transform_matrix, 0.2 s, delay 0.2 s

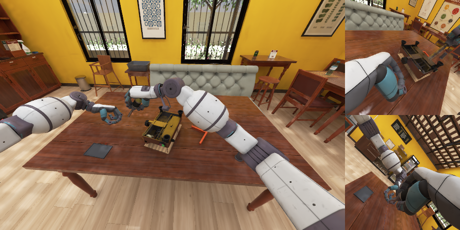R 728 204 323, 29 49 -82, 1 86 52, 22, tips 22 31 152, 34 74 153, 9 74 154. L 768 359 163, -52 -53 -67, -80 59 15, 0, tips 25 -49 133, 28 -66 135, 9 -56 79. Base. Head 0 38. Camera 216 0 663, 79 0 -62, 0 -100 0
right matrix: -0.956 0.007 0.293 0.728 0.157 0.855 0.494 0.204 -0.248 0.518 -0.819 0.323; gripper: 0.022; thumb: 0.022 0.031 0.152; index: 0.034 0.074 0.153; middle: 0.009 0.074 0.154
left matrix: -0.311 -0.795 -0.520 0.768 -0.613 0.586 -0.530 0.359 0.726 0.154 -0.670 0.163; gripper: 0.000; thumb: 0.025 -0.049 0.133; index: 0.028 -0.066 0.135; middle: 0.009 -0.056 0.079
base: 0.000 0.000 0.000
head: 0.000 0.664

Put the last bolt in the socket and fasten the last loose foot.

right matrix: -0.941 -0.012 0.338 0.739 0.196 0.794 0.575 0.246 -0.276 0.607 -0.745 0.313; gripper: 0.007; thumb: 0.025 0.052 0.146; index: 0.031 0.061 0.149; middle: 0.008 0.068 0.151
left matrix: -0.146 -0.884 -0.444 0.774 -0.613 0.433 -0.661 0.343 0.777 0.176 -0.605 0.185; thumb: 0.024 -0.052 0.132; index: 0.029 -0.063 0.133; middle: 0.009 -0.055 0.079
head: -0.002 0.666
